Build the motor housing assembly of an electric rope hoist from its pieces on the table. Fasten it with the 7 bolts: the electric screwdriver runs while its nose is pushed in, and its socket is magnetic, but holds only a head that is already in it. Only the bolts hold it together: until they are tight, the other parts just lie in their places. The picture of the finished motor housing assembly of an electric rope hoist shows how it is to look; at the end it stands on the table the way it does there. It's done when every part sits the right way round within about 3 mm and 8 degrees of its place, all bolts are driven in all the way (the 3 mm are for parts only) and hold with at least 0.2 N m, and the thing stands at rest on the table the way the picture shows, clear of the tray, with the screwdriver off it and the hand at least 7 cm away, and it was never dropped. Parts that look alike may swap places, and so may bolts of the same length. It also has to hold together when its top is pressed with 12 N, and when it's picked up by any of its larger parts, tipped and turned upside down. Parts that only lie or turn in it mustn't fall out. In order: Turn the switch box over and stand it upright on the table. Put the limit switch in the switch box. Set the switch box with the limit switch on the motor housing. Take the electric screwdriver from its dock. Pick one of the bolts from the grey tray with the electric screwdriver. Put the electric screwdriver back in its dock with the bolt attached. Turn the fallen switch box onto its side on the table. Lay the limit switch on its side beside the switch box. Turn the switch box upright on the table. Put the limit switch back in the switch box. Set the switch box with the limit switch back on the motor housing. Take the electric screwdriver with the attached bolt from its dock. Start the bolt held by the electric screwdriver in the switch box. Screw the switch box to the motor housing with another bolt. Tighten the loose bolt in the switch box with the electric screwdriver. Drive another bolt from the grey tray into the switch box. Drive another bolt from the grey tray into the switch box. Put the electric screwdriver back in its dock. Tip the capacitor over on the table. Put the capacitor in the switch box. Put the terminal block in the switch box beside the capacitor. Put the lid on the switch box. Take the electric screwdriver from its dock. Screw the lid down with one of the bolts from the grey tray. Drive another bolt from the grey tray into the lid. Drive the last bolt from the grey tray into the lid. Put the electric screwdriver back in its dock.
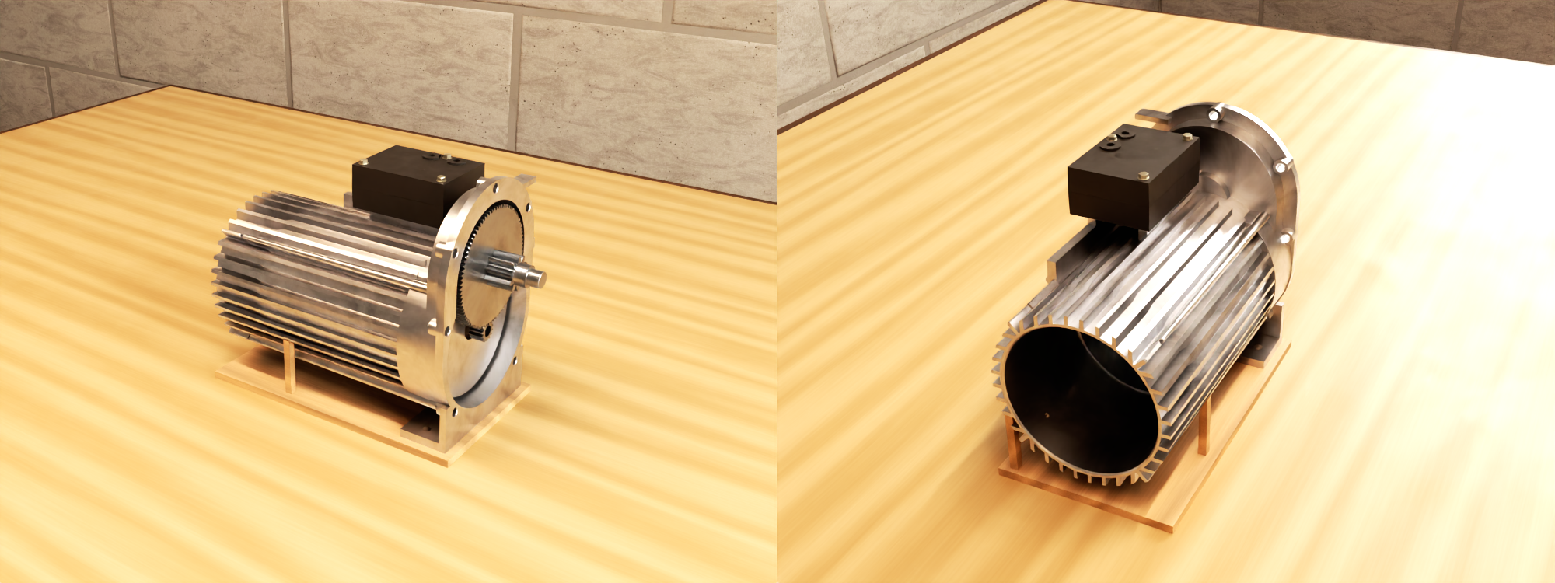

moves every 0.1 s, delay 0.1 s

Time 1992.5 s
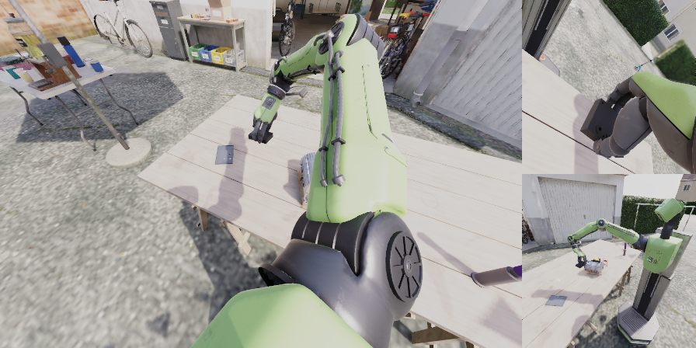C550 R502603383480598501451491414053t515513624i524580625m506580625r490543556e539528345 E452550

hold
hold
hold
hold
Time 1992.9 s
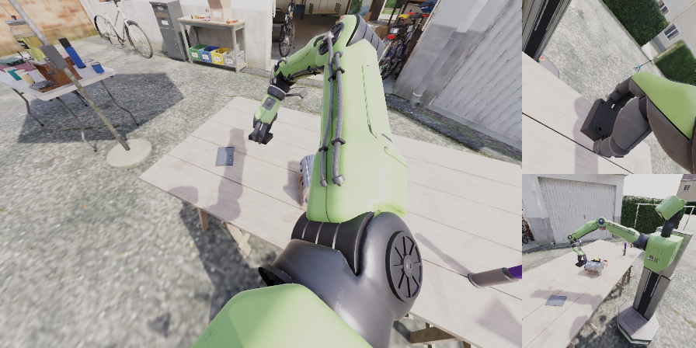C550 R502604383480598501451491414053t515513624i524580625m506580625r490543556e539527345 E452550

hold
R499499500
R500496501
R500489500e500488500
